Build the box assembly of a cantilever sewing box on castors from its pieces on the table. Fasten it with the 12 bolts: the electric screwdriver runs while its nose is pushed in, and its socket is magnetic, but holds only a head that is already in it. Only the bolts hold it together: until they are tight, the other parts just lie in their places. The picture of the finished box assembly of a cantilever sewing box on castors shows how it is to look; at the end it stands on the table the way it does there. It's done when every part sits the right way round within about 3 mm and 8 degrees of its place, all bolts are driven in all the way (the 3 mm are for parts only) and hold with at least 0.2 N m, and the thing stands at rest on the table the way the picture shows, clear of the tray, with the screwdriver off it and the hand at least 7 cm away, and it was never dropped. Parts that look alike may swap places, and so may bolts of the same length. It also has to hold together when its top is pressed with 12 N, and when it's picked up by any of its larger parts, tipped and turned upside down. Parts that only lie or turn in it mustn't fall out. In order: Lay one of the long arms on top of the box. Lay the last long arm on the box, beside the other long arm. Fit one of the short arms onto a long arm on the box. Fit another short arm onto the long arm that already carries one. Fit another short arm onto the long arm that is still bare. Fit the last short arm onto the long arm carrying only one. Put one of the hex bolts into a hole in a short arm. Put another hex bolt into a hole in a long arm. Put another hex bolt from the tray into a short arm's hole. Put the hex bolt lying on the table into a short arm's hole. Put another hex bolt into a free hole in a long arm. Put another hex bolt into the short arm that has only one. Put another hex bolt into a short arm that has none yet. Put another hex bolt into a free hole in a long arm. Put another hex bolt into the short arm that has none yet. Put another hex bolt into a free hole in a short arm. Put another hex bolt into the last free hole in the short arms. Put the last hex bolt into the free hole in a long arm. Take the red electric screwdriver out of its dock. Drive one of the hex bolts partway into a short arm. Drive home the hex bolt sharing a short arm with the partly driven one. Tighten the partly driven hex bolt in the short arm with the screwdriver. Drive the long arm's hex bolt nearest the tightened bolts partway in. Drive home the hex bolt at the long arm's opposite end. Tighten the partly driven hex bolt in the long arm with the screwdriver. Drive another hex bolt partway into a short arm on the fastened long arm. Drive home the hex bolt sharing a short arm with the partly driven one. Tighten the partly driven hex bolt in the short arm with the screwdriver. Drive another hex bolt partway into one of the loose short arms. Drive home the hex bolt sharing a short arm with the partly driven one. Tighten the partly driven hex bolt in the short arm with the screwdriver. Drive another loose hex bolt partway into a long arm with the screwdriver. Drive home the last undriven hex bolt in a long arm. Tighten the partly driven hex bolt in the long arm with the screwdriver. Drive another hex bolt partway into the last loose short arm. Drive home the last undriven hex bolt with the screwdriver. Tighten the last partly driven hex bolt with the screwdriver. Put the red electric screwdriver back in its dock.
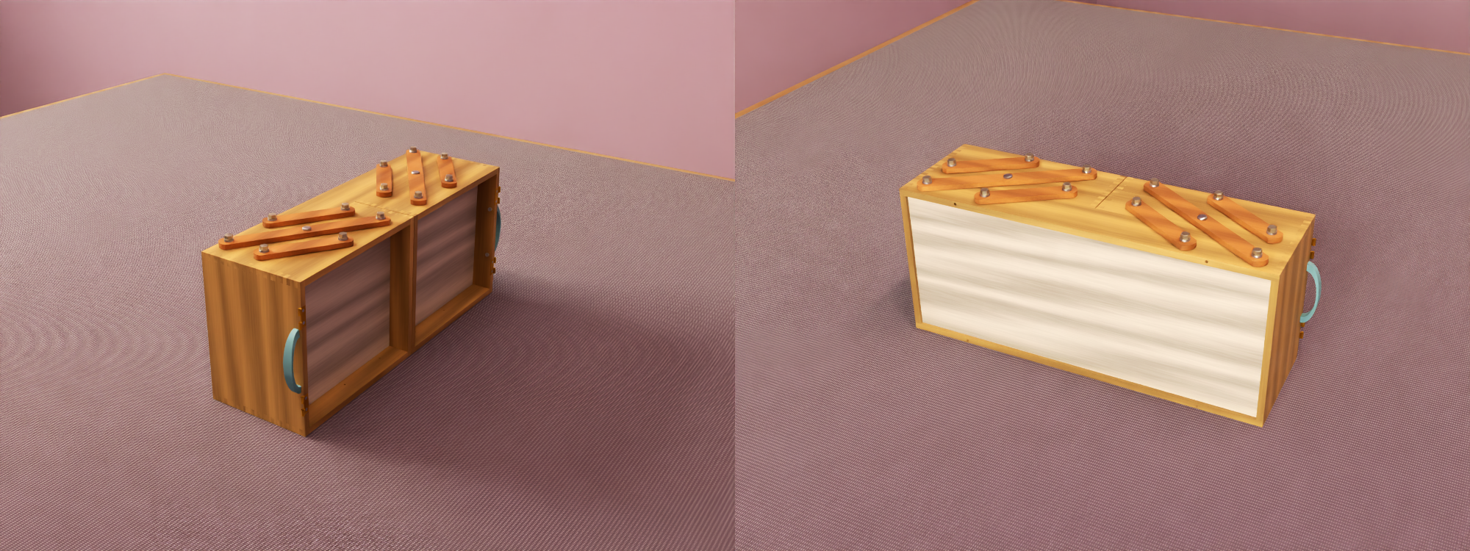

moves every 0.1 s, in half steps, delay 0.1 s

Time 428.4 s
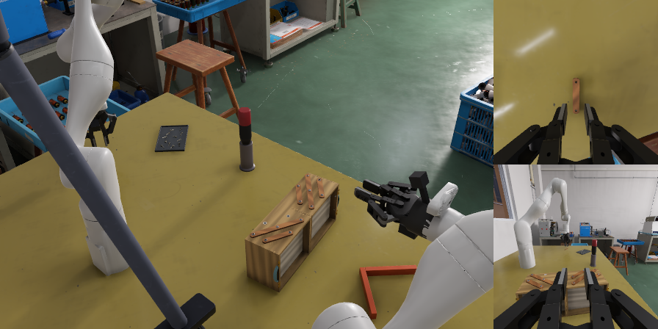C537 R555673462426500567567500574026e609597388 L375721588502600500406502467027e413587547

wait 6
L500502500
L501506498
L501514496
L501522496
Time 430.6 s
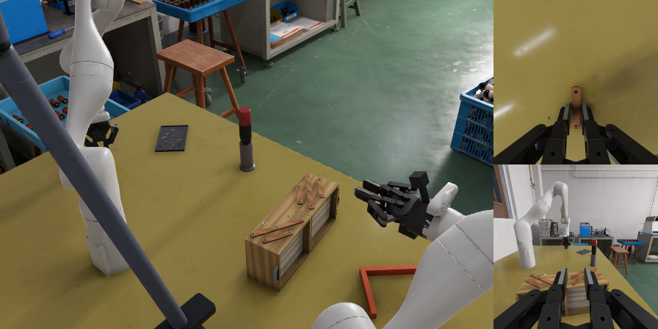C537 R555673462426500567567500574026e609597388 L375730586502600500406502467012e411591551

hold
hold
L500500500500500500496
hold
hold
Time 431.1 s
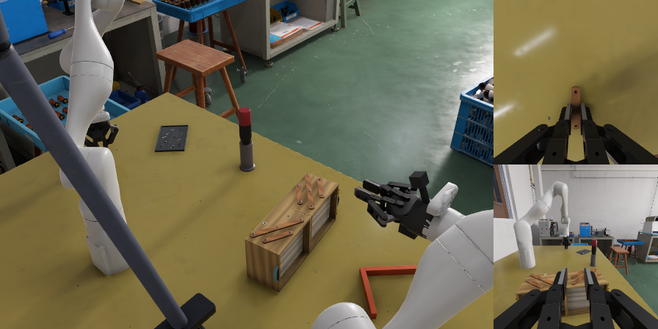C537 R555673462426500567567500574026e609597388 L375730586502600500406502467012e411591551

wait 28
R499500502 L500498500
R494500505498500503500 L502492501
R487500510495500506540 L503482500
R475502519489500512540 L509470494500500497500
R464502530483500515540 L520462487496502495500
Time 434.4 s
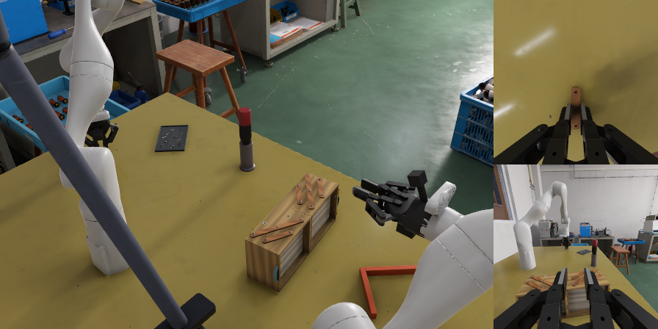C537 R553673463426499567567503574026e609598389 L376728586502600500406502467012e412590550

R452500544477500520540 L541458476490504490500e517480478
R446500552475500523528 L564462463485504483500
R443500552473500525500 L579466452482504481500
R447500550472500524500 L590468445480504477500
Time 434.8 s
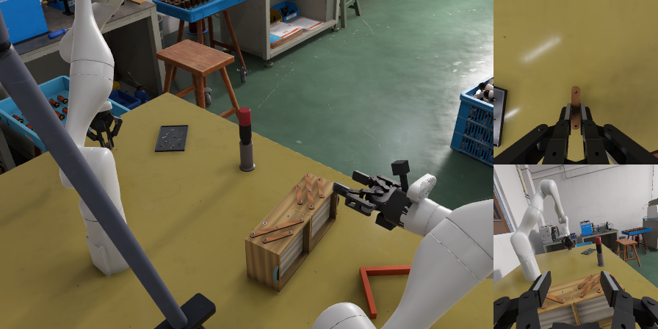C537 R544673471425499566565523573083e606598397 L384720582509599495405507469012e414585545

R448498548473500522500 L595468442478506476500
R448496548476502522500 L593468440478506476500
R446498547476502522500 L594468443479506474500
R445500549475500523500 L594468443479506474500
